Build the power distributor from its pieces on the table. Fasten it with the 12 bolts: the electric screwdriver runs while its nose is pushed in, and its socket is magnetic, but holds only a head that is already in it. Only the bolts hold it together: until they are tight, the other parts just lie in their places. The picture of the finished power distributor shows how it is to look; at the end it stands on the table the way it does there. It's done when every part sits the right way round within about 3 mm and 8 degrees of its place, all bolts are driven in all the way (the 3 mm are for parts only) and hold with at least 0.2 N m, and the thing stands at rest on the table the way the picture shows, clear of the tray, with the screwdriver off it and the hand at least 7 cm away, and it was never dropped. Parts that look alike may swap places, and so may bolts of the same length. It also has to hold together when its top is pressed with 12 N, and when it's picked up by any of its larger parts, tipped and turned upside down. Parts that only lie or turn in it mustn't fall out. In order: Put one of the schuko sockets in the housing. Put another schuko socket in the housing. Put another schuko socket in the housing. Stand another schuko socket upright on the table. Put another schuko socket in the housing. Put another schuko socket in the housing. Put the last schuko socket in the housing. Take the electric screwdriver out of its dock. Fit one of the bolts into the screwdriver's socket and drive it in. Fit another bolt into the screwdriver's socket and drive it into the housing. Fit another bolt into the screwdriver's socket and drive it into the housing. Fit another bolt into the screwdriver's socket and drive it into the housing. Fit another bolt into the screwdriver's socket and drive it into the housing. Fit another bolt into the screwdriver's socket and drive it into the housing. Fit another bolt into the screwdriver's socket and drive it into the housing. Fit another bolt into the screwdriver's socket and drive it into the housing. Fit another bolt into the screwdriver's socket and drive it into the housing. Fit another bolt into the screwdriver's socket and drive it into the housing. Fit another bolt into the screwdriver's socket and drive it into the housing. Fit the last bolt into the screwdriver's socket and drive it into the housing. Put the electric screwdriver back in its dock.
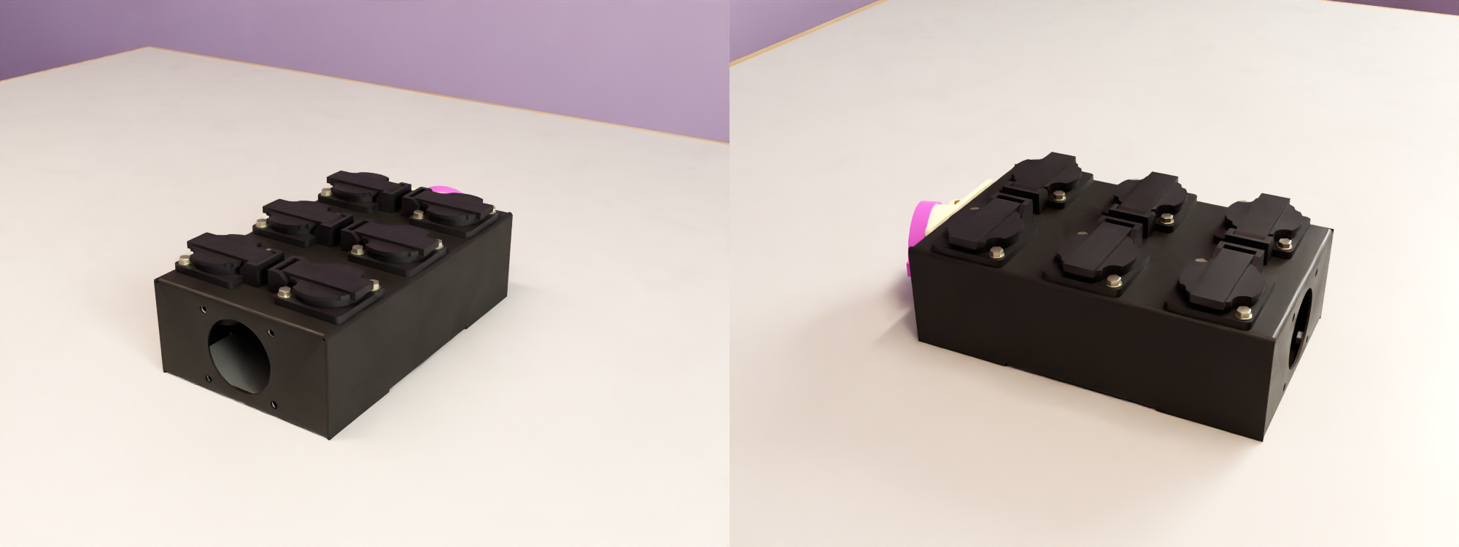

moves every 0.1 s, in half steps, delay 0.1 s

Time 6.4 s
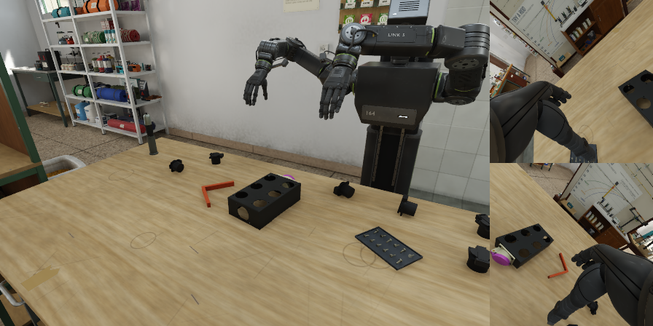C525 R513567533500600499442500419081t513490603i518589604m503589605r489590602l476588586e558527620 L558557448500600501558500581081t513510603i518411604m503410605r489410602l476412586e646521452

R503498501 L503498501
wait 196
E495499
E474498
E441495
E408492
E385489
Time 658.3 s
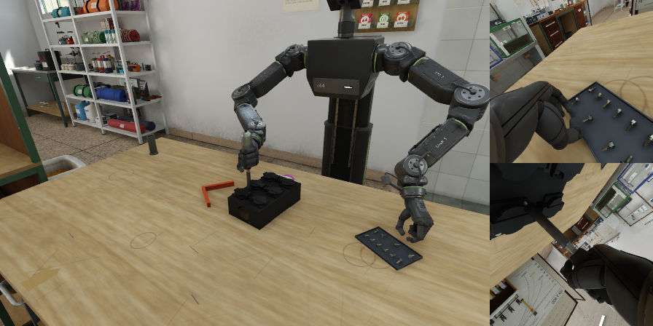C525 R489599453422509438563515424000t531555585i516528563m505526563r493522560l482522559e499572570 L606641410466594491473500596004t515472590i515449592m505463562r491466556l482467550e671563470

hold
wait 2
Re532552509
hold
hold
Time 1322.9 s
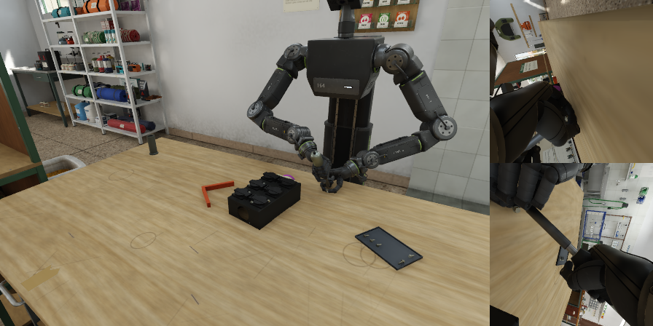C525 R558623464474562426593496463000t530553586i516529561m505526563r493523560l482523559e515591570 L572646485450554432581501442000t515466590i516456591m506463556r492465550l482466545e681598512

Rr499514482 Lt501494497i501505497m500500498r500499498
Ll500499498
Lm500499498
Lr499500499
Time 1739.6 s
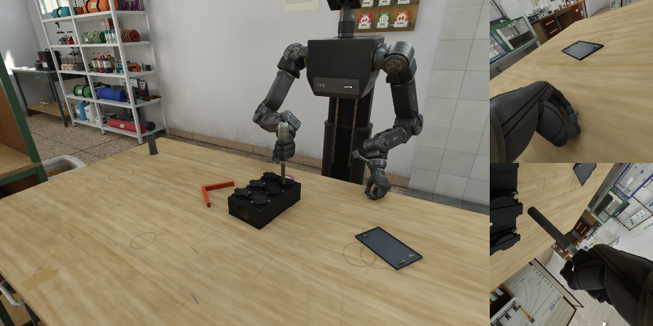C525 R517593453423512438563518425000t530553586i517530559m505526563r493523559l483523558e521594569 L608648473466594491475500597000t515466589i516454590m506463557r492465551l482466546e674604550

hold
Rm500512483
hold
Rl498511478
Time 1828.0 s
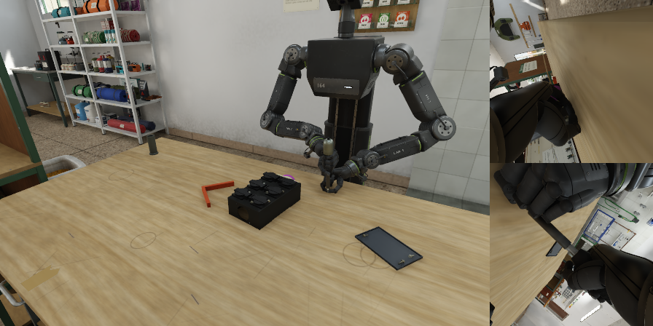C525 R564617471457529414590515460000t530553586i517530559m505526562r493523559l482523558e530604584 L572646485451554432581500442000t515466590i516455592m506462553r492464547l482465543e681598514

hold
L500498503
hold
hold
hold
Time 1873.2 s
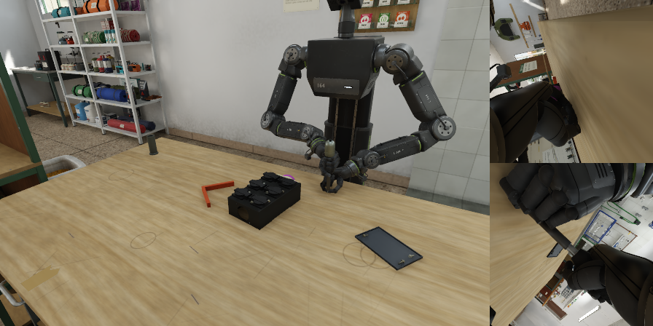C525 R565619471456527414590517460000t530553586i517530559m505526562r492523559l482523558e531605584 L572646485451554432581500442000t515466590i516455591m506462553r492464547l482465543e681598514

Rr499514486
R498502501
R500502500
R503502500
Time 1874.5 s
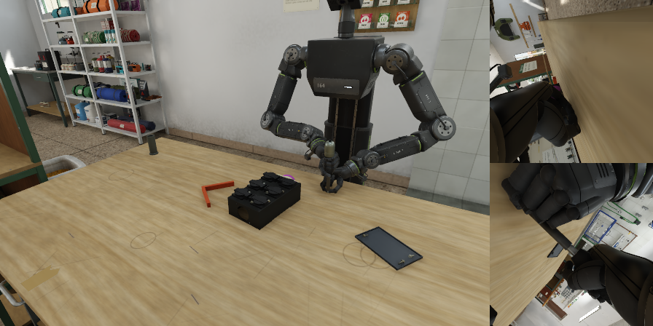C525 R565619471456527414590517460000t530553586i517530559m505526562r493523559l482523558e531605584 L572646485451554432581500442000t515467590i516455591m506462553r492464547l482465543e681598514

R501498504
hold
hold
hold
hold
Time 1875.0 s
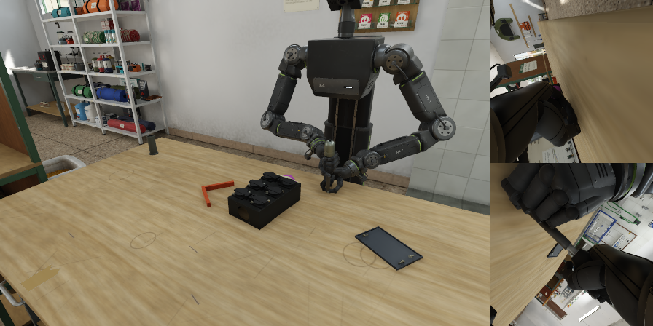C525 R565619471456527414590517460000t530553586i517530559m505526562r493523559l482523558e531605584 L572646485451554432581500442000t515466590i516455591m506462553r492464547l482465543e681598514

hold
hold
hold
Rr498514486
hold
hold
hold
hold
hold
Lt501492495
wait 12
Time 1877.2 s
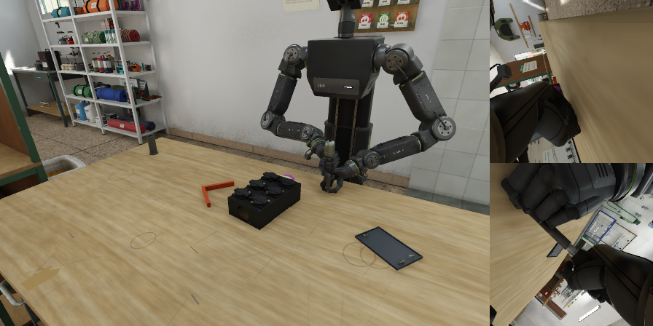C525 R565619471456527414590517460000t530553586i517530559m505526562r493523559l482523558e531605584 L572646485451554432581500442000t515466590i516455591m506462553r492464547l482465543e681598514

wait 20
R501502502
R501504502
hold
R500504503
hold
Rl500512478
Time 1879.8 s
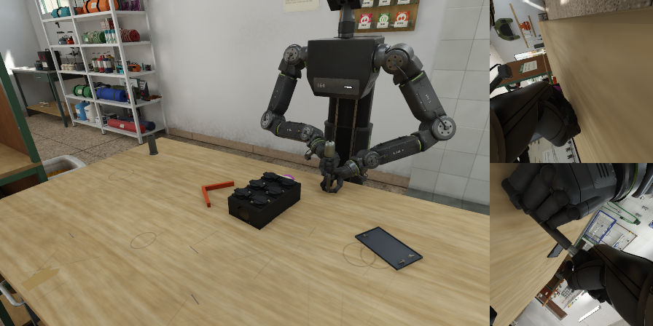C525 R565619471456527414590517460000t530553586i517530559m505526562r493523559l482523558e531605584 L572646485451554432581500442000t515466590i516455591m506462553r492464547l482465543e681598514

R501500504i501507488m500513487
R501498504
hold
R501498502
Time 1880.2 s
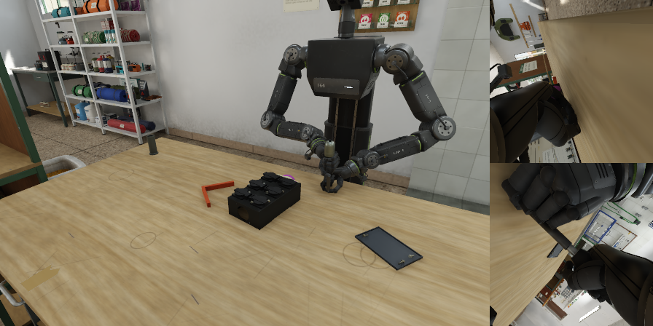C525 R565619471456527414590517460000t530553586i517530559m505526562r493523559l483523558e531605584 L572646485451554432581500442000t515466590i516455591m506462553r492464547l482465543e681598514

Rl499511478
hold
hold
R500500503l499511478
hold
Ri500507488
hold
Rl498511478
hold
hold
hold
hold
hold
hold
Rl499512478
hold
hold
Lt500492495
Rl499512478
hold
Rm499513487
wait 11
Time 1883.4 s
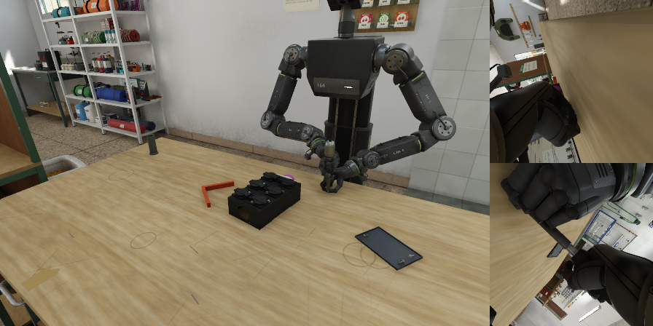C525 R565619471456527414590517460000t530553586i517530559m505526562r493523559l482523558e531605584 L573646485451554432581500442000t514466590i516455592m506462553r492464547l482465543e681598514

hold
hold
hold
hold
Li501504499
hold
Rm500514487
hold
Li500504498
hold
hold
hold
hold
hold
hold
hold
hold
hold
Ri501507488
hold
hold
hold
Lt502492495
hold
hold
hold
hold
Ri500507488
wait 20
L498500501t501493495
Lt500497498i500502499
Lt500501500i500499500
R501498504 Lt500501500
Lt500502500i500498500
Lt500502500i500498500
hold
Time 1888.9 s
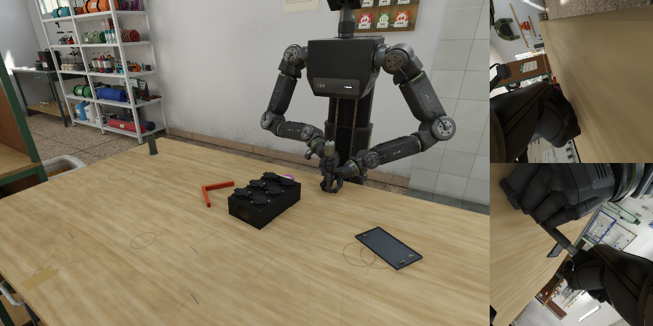C525 R565619472456527414590517460000t530553586i517530559m505526562r493523559l482523558e531605584 L572646485451554432581500442000t514469590i516453591m506462553r492464547l482465543e681598514

Lt500504500i499496500
R501496504 Li499496500m500501503r500501502l500500501
R500492503 Lm500500505l500501503
R500488503 Lr500502505l501502504
R500480500e502500499 Lm499500505r500501504l501501504
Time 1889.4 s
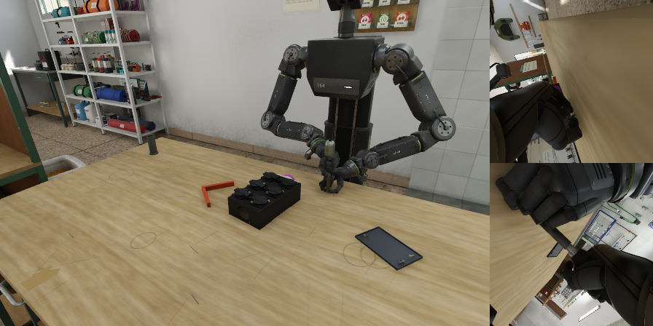C525 R565618472456527414590517459000t530553586i517530559m505526562r493523559l482523558e531605584 L572646485451554432581500442004t514472590i515449591m506462557r492465550l482466545e681598514

R500476500 L502498503m499501504r500500503l500500503
R496466495 L503486508r500500503l500500502
R491454492 L507470512r500500502
R481442492500502500500 L510460510504494499500m500500502r500501502l501501502
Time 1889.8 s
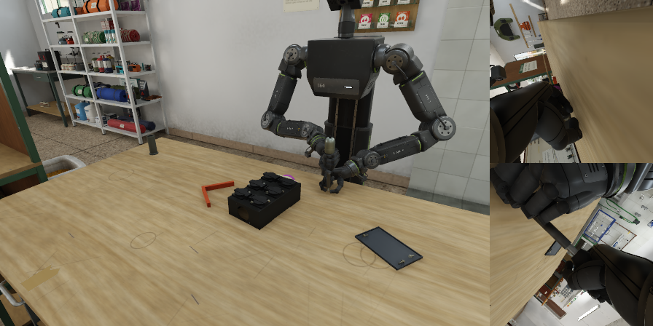C525 R564614471456526414590517459000t530553586i517530559m505526562r493523559l482523558e530604583 L573645485451554432581500442004t514473590i515449592m505464561r492466554l482467548e682598514

R471430494500504500500 L512458499508486497500t500501500i500499500
R458422504498508501500r499514485 L512468476518468491500l500500501
R444412515496512501500 L513478450530450487500i500499500
R429420525494516502500 L512488432539438486500
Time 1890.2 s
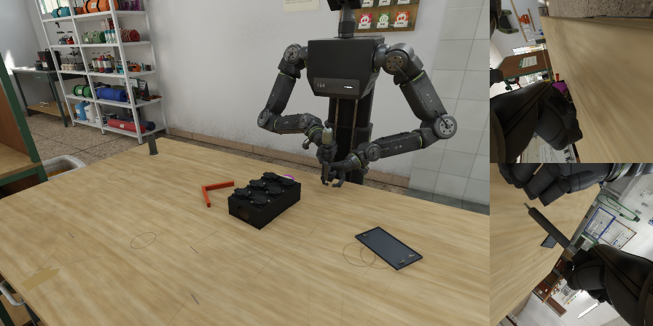C525 R559603470454526415589517457000t530553586i517530559m505526562r493523559l482523558e525601581 L575639484460560431587501451005t514473590i515448592m505464562r492466555l482467550e682599519

R418436534495520504500 L512490422545432487500
R407458539496524505500 L512490416546430491500
R397478542495528506500r498514486 L512490416549428496500
R389490545493528508500 L514492415550428500500
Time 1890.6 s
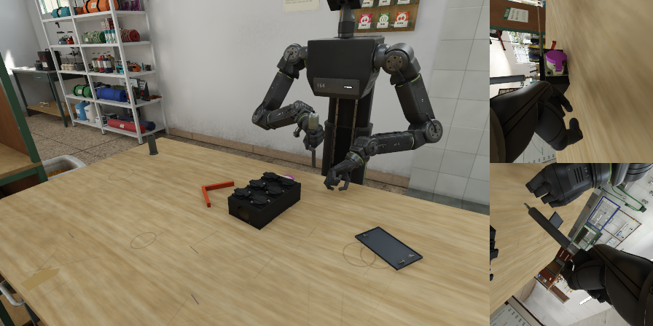C525 R545593476444522420583518447000t530553586i517530559m505526562r493523559l482523558e519599587 L578638470490579439599503487006t514473590i515447592m505464563r492466555l482467550e671606523

R389496548493530508500 L514492415550428503500e406526498
R387496549493530508500 L516494414548428507500
R391496548495528506500l499511478 L516492414546428511500
R404498542495524506500 L517492412543428518500e433502463
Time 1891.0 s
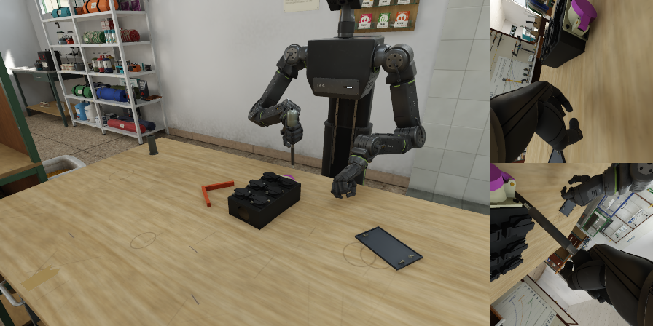C525 R525592483431517430572518433000t530553586i517530559m505526562r493523559l482523558e515598597 L581638457508593465596503529006t514473590i515447592m505464563r492466555l482467550e656609521

R423500534496520505500 L518492410541428525500e447496452
R451502521498514504500r498514486 L519494408539428529500e457492449
R477502512 L522494409537428533500e466488448
L523496411533428535500
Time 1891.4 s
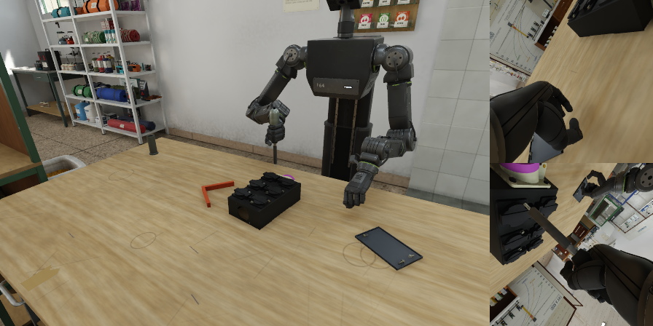C525 R512592489423513437564519426000t530553586i517530559m505526562r493523559l482523558e514597603 L584638440502600495571503570006t514473590i515447592m505464563r492466555l482467550e648608513

L524496412530430537500e478484457
L524498415525430541500e478486464
L524498418521430542500e482488469
L518506434516442535500e486492478
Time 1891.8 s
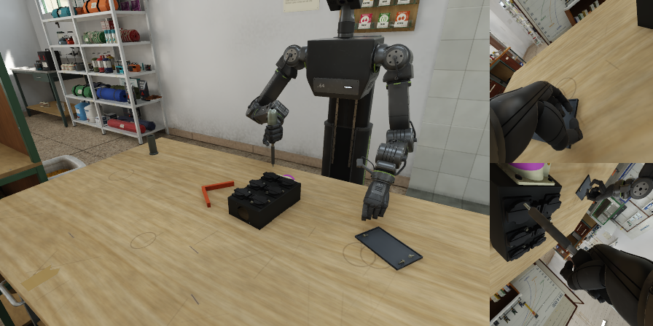C525 R512592489423513437564519425000t530553586i517530559m505526562r493523559l482523558e514597603 L587637426478597508537501593006t514473590i515447592m505464563r492466555l482467550e645606507

Rr497515486 L513514453509458526500
L508518474504476515500e500496490
L504514489
Ri501507488
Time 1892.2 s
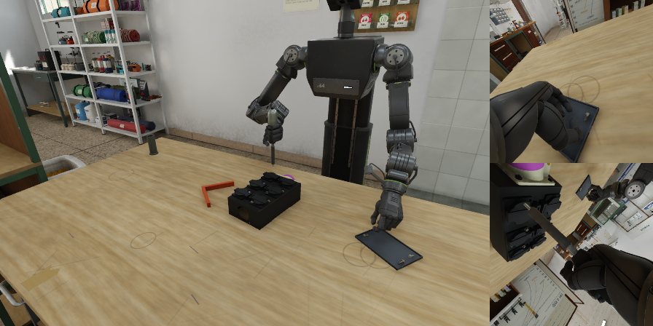C525 R512592489423513438564519425000t530553586i517530559m505526562r492523559l482523558e514597603 L588640420466594507519499598006t514473590i515447592m505464563r492466555l482467550e644605505

L501502502
hold
Rr498515486
hold
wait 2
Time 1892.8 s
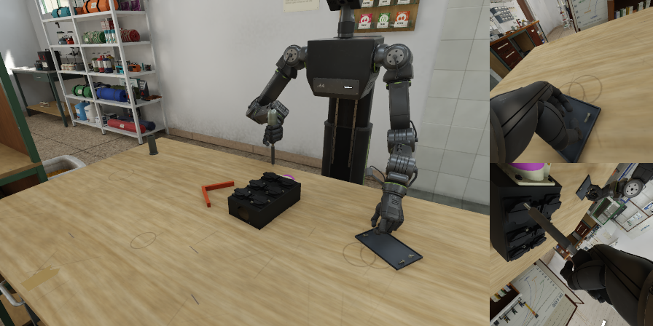C525 R512592489423513438564519425000t530553586i517530559m505526562r493523559l482523558e514597603 L588640420466594507518500598006t514473590i515447592m505464563r492466555l482467550e644605505

Rr499515486
Ri500507488
hold
hold
hold
hold
hold
hold
Rr497514486
hold
hold
hold
hold
hold
hold
hold
Rr499515486
hold
hold
hold
hold
hold
hold
hold
Rm499513487
hold
Rr497514486
hold
hold
hold
hold
hold
hold
hold
Rm500513487r499515486
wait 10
Rr497515486
hold
hold
hold
hold
hold
hold
Rr498515486
hold
hold
hold
Rr499515486
hold
hold
hold
hold
hold
hold
hold
Rr497514486
hold
hold
hold
hold
hold
hold
hold
Rr499515486
hold
hold
hold
hold
hold
hold
hold
hold
R496496495501502504500
R488496481501502514500r497514486
R481498467501504524500 L501500502
R475500459501504532500
R479508466500504527500
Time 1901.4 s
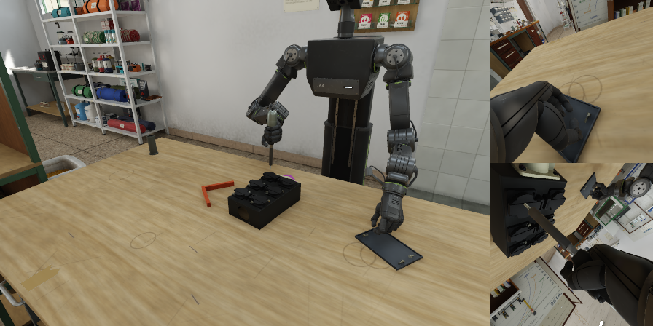C525 R509592484421504439560526424000t530553586i517530559m505526562r492523559l482523558e515597598 L588640420466594507518500598006t514473590i515447592m505464563r492466555l482467550e644605505

R487516480
R498522494500500507500
R501516502
R502510503
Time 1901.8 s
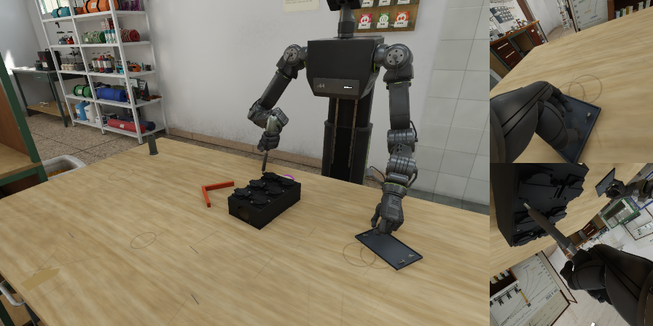C525 R508594481420498440557531424000t530553586i517530559m505526562r492523559l482523558e516599597 L588641420466594507518500598006t514473590i515447592m505464563r492466555l482467550e644605505

R501504502500500500500r499515486
hold
hold
R501498502
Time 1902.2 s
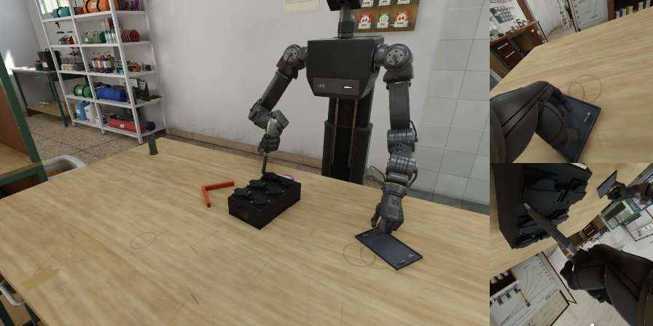C525 R508596481420497440557531424000t530553586i517530559m505526562r493523559l482523558e517599597 L588641420466594507518500598006t514473590i515447592m505464563r492466555l482467550e644605505

hold
hold
Rm500514487
hold
hold
hold
hold
Rr497514486
hold
hold
hold
hold
hold
hold
hold
Rr499515486
Rm499514487
hold
hold
Ri501507487l498511478
hold
hold
hold
hold
Rl499511478
hold
hold
Rr497514486
hold
Rl500512478
Ri500507488
hold
hold
hold
Rr499515486
Rl499511478
hold
hold
hold
hold
Rm500514487
Rl498511478
hold
hold
hold
hold
Rr497514486
hold
Rl499511478
hold
hold
hold
Rr499515486l500512478
hold
hold
hold
hold
hold
hold
hold
Rl498511478
hold
hold
hold
Rr497514486
hold
hold
hold
hold
hold
hold
Rr499515486
Rl499512478
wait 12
Rr497514486
hold
hold
R501500502
R501502502
hold
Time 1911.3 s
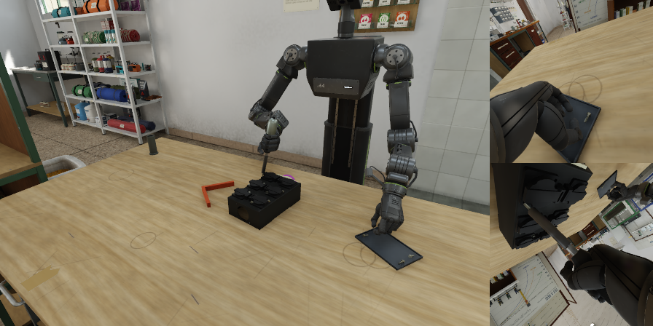C525 R508596481420497440557531424000t530553586i517530559m505526562r492523559l482523558e517599597 L588641420466594507518500598006t514473590i515447592m505464563r492466555l482467550e644605505

R501502502r499515486
R502502503
hold
R505500504
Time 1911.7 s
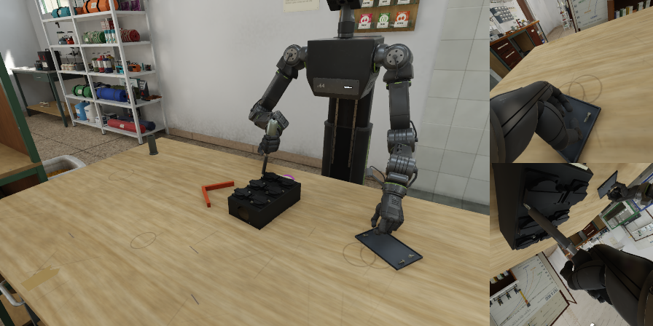C525 R508597481420497440557531424000t530553586i517530559m505526562r493523559l482523558e517599597 L588641420466594507518500598006t514473590i515447592m505464563r492466555l482467550e644605505

R504500502
R506500501
R504502502500500497500
R498502501500500493500
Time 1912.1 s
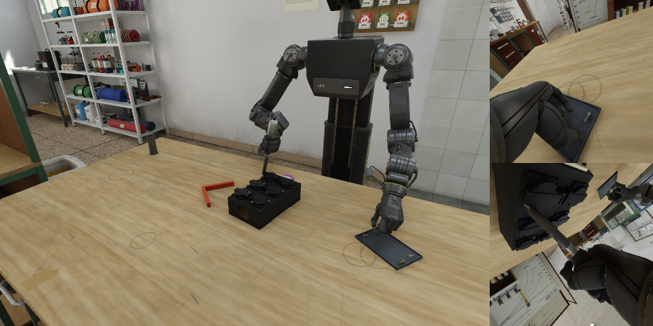C525 R508597481420497440557531424000t530553586i517530559m505526562r493523559l482523558e518600597 L588641420466594507518500598006t514473590i515447592m505464563r492466555l482467550e644605505

R490504503500498487500m499513487
R481504502501498482500
R478506501500498477500
R476502501500498477500
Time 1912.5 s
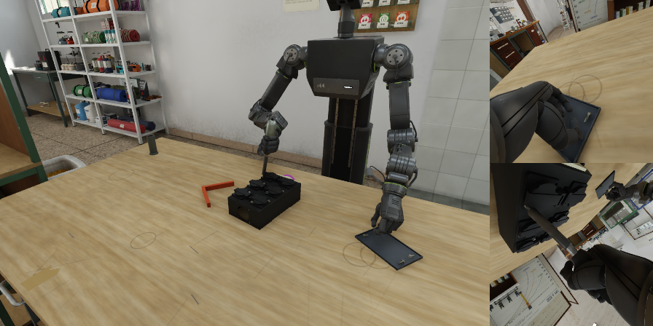C525 R506598481421504439560527424000t530553586i517530559m504526562r493523559l482523558e516598598 L588641420466594507518500598006t514473590i515447592m505464563r492466555l482467550e644605505

R478500501500498480500
R481500502500498483500r497514486l499512478
R486500501500498487500
hold
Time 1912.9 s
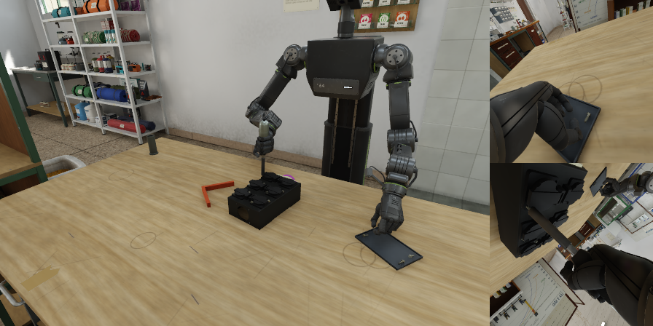C525 R503599481422511438563521425000t530553586i517530559m504526562r493523559l482523558e512596598 L588641420466594507518500598006t514473590i515447592m505464563r492466555l482467550e644605505

hold
R501498502
hold
Rr499515486
hold
hold
hold
hold
Rm500514487
hold
hold
hold
Rl499511478
hold
hold
hold
hold
Rr497514486
hold
hold
Ri501507488
hold
hold
hold
Rr499515486
hold
hold
hold
Ri500507488
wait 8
Rr497514486
hold
hold
hold
hold
R501500502
hold
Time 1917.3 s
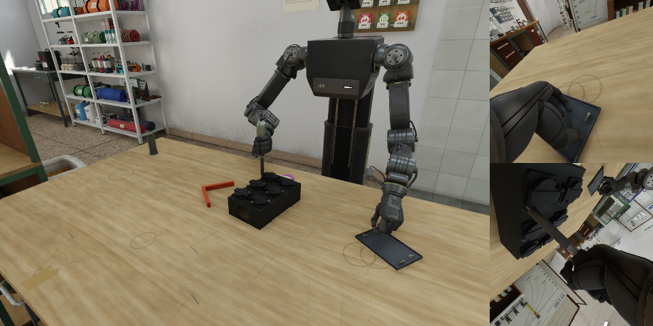C525 R502599481423513438564520425000t530553586i517530559m505526562r492523559l482523558e512595598 L588641420466594507518500598006t514473590i515447592m505464563r492466555l482467550e644605505

R500502503r499515486
hold
hold
R501500502
R501502502
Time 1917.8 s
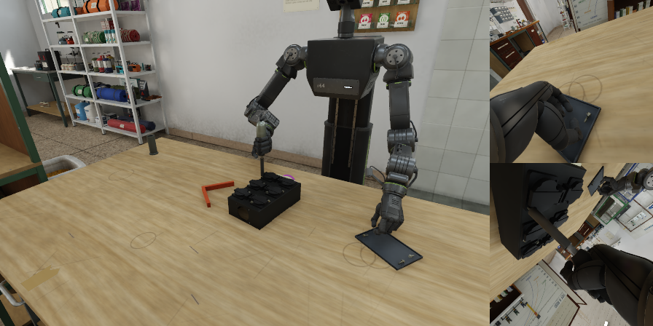C525 R502600481423513438564520425000t530553586i517530559m505526562r493523559l482523558e512595598 L588640420466594507518500598006t514473590i515447592m505464563r492466555l482467550e644605505

hold
R501498502
hold
hold
hold
Rl498511478
hold
hold
hold
Rr497514486
Rl499511478
hold
hold
hold
hold
Rr499515486l500512478
hold
hold
hold
hold
hold
hold
hold
hold
Rl499511478
hold
Rl498511478
hold
hold
hold
Rr497514486
hold
hold
hold
hold
hold
Rr499515486
Rl499512478
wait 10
Rl499512478
hold
hold
hold
hold
hold
R503498500r497514486
R503498498
R502498496
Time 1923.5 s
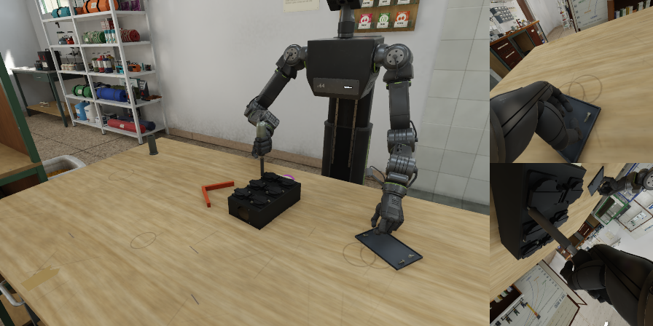C525 R502600481423513438564520425000t530553586i517530559m505526562r492523559l482523558e512595598 L588640420466594507518500598006t514473590i515447592m505464563r492466555l482467550e644605505

hold
hold
R501500504
R502500506r499515486
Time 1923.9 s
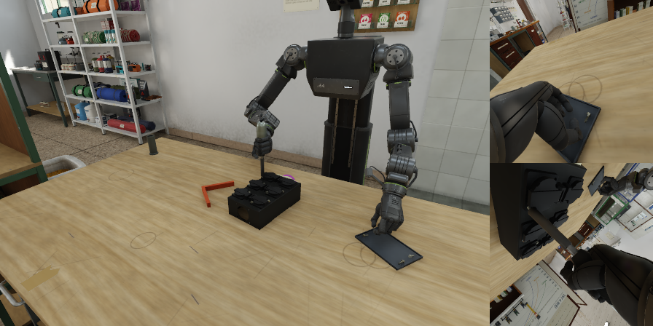C525 R502600480423513438564520425000t530553586i517530559m505526562r492523559l482523558e512595597 L588640420466594507518500598006t514473590i515447592m505464563r492466555l482467550e644605505

R500500507
R500500507
R500500507
R501502504
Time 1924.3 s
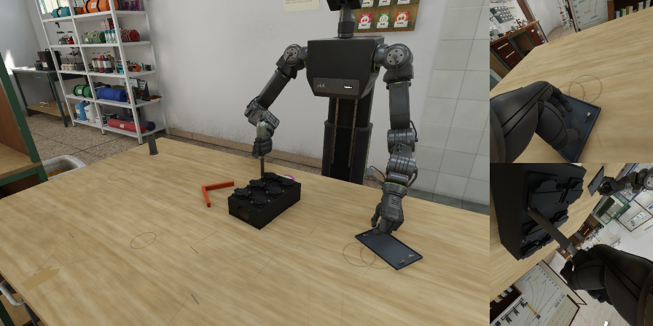C525 R502600481423513438564519425000t530553586i517530559m505526562r493523559l482523558e512596598 L588641420466594507518500598006t514473590i515447592m505464563r492466555l482467550e644605505

R500502500
R499506498502500499500l499511478
R498510497
R499510498
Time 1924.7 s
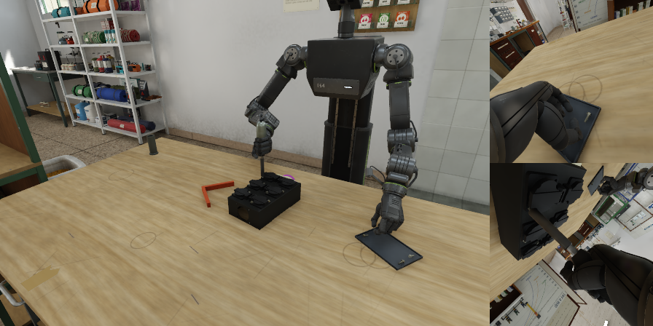C525 R502600481423514438564519425000t530553586i517530559m505526562r493523559l482523558e512596598 L588640420466594507518500598006t514473590i515447592m505464563r492466555l482467550e644605505

R500510500
hold
R498508501
hold
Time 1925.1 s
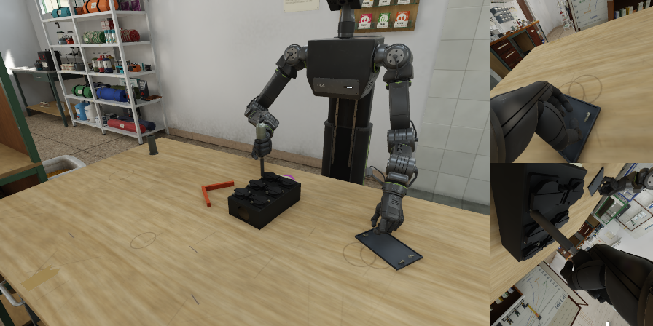C525 R502601480423515438564519425000t530553586i517530559m505526562r493523559l482523558e512596598 L588640420466594507518500598006t514473590i515447592m505464563r492466555l482467550e644605505

R500508503
hold
R500510503
Rr497514486
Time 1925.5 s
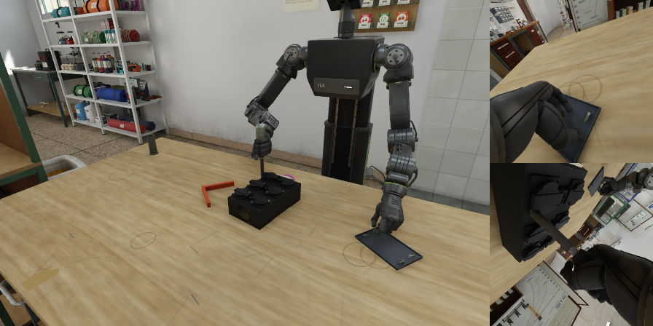C525 R501601480423515438564519426000t530553586i517530559m505526562r493523559l482523558e512596598 L588640420466594507518500598006t514473590i515447592m505464563r492466555l482467550e644605505

hold
hold
R500510500
hold
